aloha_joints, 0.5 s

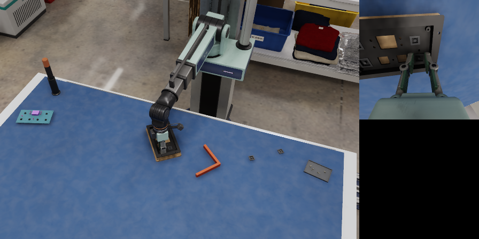R joints 6 82 64 64 5 -77 47, 653 -49 32, 10 7 -99, 80 59 12, 24. Torso joints 605. Base. Camera 1594 343 1390, -63 -21 -75, -33 95 1
[0.111, 1.439, 0.064, 0.064, 0.083, -1.339, 0.812, 0.25, 0.605, 0.000, 0.000, 0.000]

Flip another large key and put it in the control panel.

[0.112, 1.439, 0.063, 0.063, 0.084, -1.337, 0.811, 0.41, 0.605, 0.000, 0.000, 0.000]
